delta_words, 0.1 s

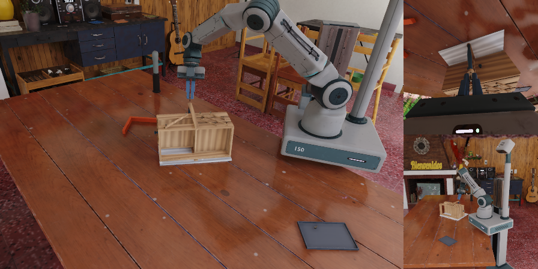R -27 492 1117, -1 90 -43, 100 -2 -6, 6. Base. Camera 679, 2 52 85, 100 -4 0

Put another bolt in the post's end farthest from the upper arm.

R right 1 down 4 close 1 B500500500
